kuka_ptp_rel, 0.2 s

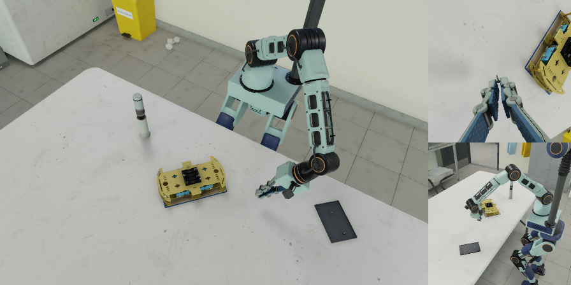R joints -47 46 -3 86 -28 67 43, 476 257 834, 15 -51 -85, 24 -81 53, 6. Torso joints 279. Base. Camera 1087 396 1830, -55 -31 -77, -52 85 3

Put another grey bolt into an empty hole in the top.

PTP_REL {A1 1.76, A2 1.00, A3 0.42, A4 0.08, A5 -4.01, A6 1.69, A7 -10.52}
GRIP(5.4)
